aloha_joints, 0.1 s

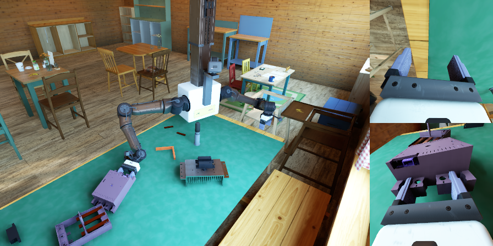R joints 66 106 -105 108 -20 -59 -50, 325 -755 58, 58 -80 -16, -81 -58 0, 71. L joints 34 62 -22 125 78 -115 56, 398 370 90, 0 0 -100, 18 -98 0, 82. Torso joints 169. Base. Camera 1324 -945 1024, -72 45 -53, 52 85 0
[0.597, 1.081, -0.381, 2.178, 1.370, -2.011, 0.973, 0.87, 1.150, 1.845, -1.830, 1.885, -0.347, -1.032, -0.881, 0.76, 0.169, 0.000, 0.000, 0.000]

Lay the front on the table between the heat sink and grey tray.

[0.602, 1.075, -0.384, 2.175, 1.367, -2.014, 0.974, 0.87, 1.154, 1.818, -1.816, 1.824, -0.349, -0.989, -0.872, 0.65, 0.169, 0.000, 0.000, 0.000]
